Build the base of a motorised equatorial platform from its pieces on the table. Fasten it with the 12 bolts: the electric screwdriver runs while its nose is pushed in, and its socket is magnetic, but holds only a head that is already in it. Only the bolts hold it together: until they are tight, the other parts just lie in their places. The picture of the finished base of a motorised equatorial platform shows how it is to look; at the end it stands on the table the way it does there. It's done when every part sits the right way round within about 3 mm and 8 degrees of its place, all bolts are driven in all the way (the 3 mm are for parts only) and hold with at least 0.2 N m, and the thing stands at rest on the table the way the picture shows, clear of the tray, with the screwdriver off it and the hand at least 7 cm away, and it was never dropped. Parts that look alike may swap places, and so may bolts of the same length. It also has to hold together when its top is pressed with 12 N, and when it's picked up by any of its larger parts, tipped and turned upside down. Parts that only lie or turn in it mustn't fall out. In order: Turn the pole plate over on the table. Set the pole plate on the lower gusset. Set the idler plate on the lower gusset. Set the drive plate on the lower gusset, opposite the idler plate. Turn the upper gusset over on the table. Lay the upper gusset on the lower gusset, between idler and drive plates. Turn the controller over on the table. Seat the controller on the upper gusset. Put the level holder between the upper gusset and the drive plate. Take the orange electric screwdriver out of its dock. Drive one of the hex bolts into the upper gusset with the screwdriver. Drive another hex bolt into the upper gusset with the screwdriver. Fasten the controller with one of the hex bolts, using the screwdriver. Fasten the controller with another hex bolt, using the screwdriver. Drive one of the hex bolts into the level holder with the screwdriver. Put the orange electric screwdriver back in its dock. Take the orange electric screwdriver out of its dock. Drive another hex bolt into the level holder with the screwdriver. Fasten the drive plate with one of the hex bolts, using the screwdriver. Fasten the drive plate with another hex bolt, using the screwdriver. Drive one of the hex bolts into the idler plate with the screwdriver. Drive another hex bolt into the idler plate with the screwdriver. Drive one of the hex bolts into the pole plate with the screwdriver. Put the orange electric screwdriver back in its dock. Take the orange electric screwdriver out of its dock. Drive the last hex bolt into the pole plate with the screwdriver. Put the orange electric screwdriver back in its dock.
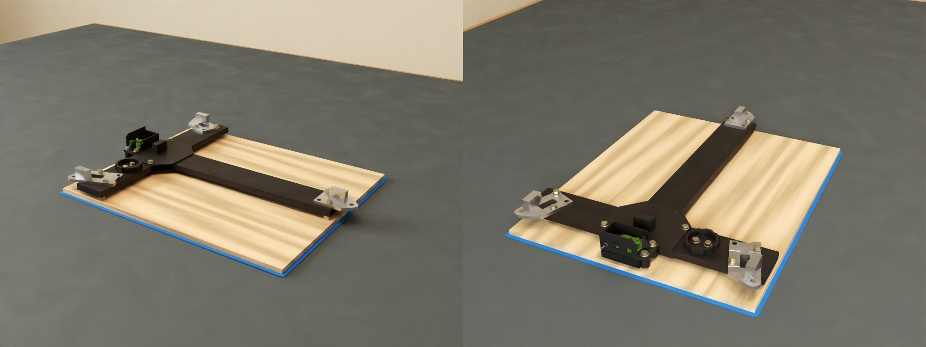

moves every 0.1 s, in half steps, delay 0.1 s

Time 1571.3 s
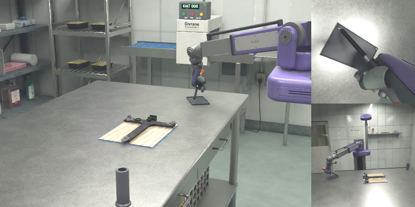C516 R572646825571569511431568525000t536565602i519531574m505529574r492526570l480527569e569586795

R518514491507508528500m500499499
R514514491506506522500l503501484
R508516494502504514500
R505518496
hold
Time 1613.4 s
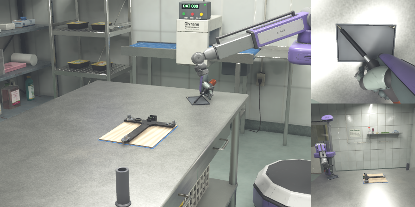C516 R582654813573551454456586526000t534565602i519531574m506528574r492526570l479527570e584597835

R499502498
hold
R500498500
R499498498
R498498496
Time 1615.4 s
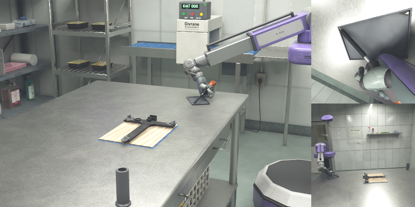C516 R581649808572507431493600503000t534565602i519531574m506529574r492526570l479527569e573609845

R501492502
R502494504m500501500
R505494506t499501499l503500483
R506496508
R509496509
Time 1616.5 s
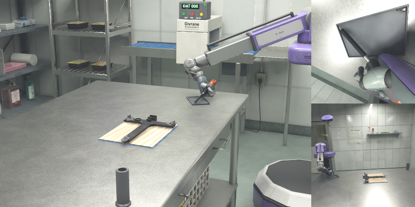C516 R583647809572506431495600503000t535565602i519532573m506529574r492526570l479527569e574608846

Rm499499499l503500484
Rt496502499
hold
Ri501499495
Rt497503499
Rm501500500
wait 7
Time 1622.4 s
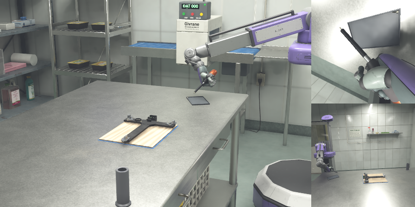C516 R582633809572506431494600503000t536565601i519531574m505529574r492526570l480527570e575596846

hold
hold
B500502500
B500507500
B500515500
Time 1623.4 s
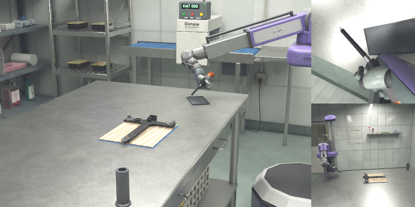C516 R576634794572506431494600503000t536565601i519531574m506528574r492526570l480527569e569596833

Rt498502500m499500500 B500556500
B500560500
B500563500
B500567500
Rt498503498m500501500 B500569500
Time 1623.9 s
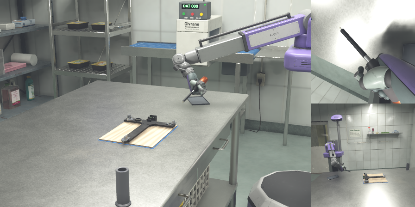C516 R563634764572506431494600503000t536565602i519531574m505528574r492526570l480527569e557596804

B500570500
B500570500
Rm500500499 B500570500
B499569500
B499565500
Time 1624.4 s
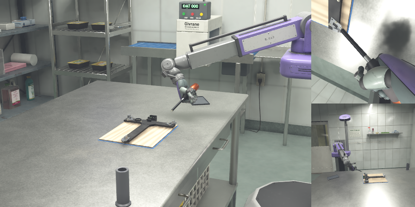C516 R548634728572506431495600503000t536565602i519531574m505529574r492526570l480527570e542596769

Rt498503498 B500562500
B500558500
Rm501500499 B500553500
B500547500
B500541500
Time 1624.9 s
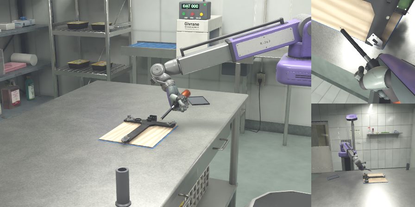C516 R536634699572506431494600503000t536565601i519531574m506529574r492526570l480527569e530596738

B500534500
B500527500
B500519500
Rm499500499 B500511500
hold
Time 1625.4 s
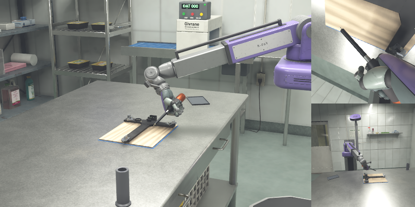C516 R530634685572506431495600503000t536565601i519531574m506529574r492526570l480527569e523596722

hold
hold
hold
hold
hold
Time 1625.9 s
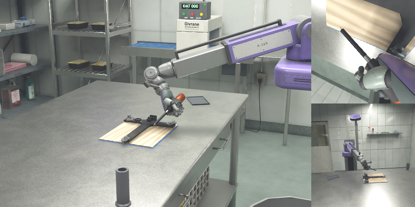C516 R530634684572506431495600503000t536565601i519531574m505529574r492526570l480527569e523596721

hold
hold
hold
Rm501499500
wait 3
Rt498502499i501499496m500501500
hold
R499500503505496506500
R494504505509492514500
R487506506514486520500
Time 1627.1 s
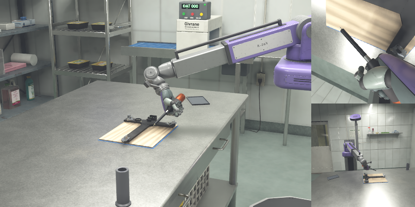C516 R530634685573508432493600504000t536565601i519531574m506529574r492526570l480527570e523595721

R484508508517482523500
R482508509519478526500
R480508509519478526500l502500484
R478506510519476526500
R478504510519476526500m499500499
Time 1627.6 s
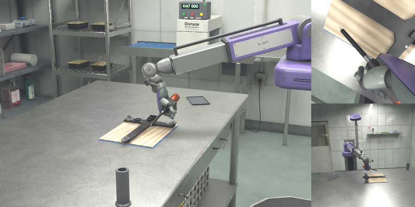C516 R525638687579531448472595514000t536565601i519531574m506529574r492526570l479527569e520590714

R477500511518476525500l503500484
R473498513517474523500
R470498512519474522500
R472496511520474524500
R470494512519472522500
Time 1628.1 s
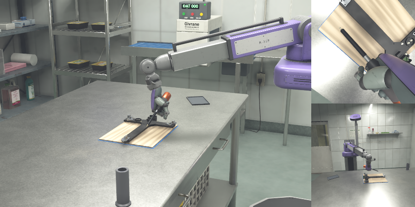C516 R518640691580554474449584519000t536565601i519531574m505529574r492526570l480527569e518584705

R469494510518472520500l504501484
R466492507518472520500
R467490509520470519500
R464488508520470519500t498502500m501499499
R464484508519470517500l503500484
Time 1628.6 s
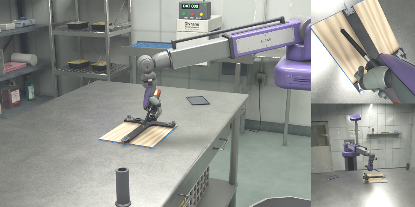C516 R508640695572569505431570516000t536565601i519531573m505529574r492526570l480527570e517580696

R463482506520470515500
R463482502520470515500
R462482500520470515500t498503498
R463480497520470515500
R463480496522470514500
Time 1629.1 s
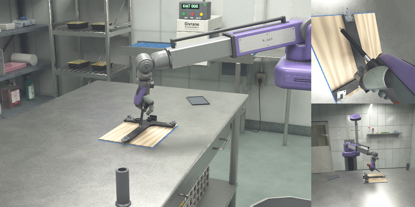C516 R497636697557574536419558507000t536565602i519531574m506528574r492526570l480527569e515578687

R463478493521470512500m499501500
R464476489521470512500
R464476489523468511500
R464478486522468509500
R465478483522470509500
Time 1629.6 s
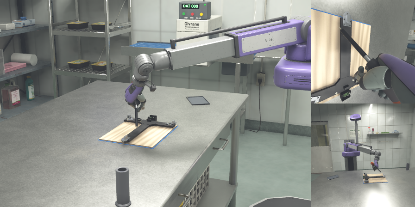C516 R486631696535569563414550494000t536565602i519531574m505529574r492526570l480527569e515577676

R466476481524470509500l503500484
R467478478523470507500t498503498
R469478477523470507500m501500499
R470480474525470506500
R473480471524472504500
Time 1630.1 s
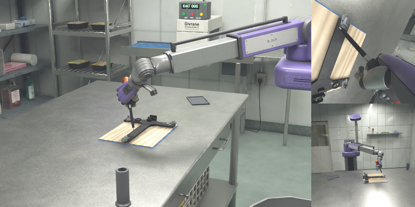C516 R475625691511554584414548481000t536565601i519531574m505529574r492526570l480527569e515578666

R474482468524472504500
R476484467524472504500t499503498
R478488468526472503500
R484492470523476502500m500499499
R487494473518480500500
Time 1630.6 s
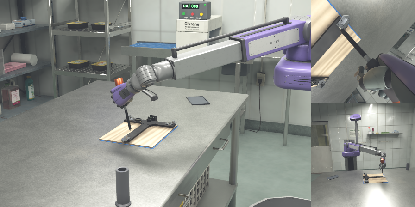C516 R466621683487532594419551471000t536566601i519531573m506529574r492526570l480527569e516583655

R492504484509486500500
R497520493503494501500t498502499
R500520500m499500499
hold
hold
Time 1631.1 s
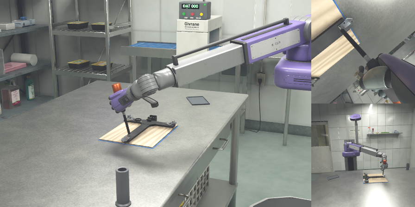C516 R463624679477523595422554468000t536566601i519531573m506528574r492526570l480527569e517589652

R503496501497500499500
Rt498502500
R503496501497500499500
Rm500501500
hold
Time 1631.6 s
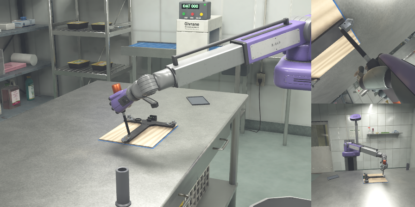C516 R464624679477524594423554468000t536565602i519531573m505528574r492526570l480527569e517589652

hold
Rm501500499r499503485
hold
Rt498503498
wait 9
Rm499500499r500503484
hold
hold
hold
hold
Rm500499499
hold
Rl504501484
Rm501500499
hold
hold
Rl503500484
hold
Rr499503484
hold
Rm500501500
hold
Rl503500484
hold
hold
Rm499500499
hold
hold
R501496502496500502500
R501498502
R503500501
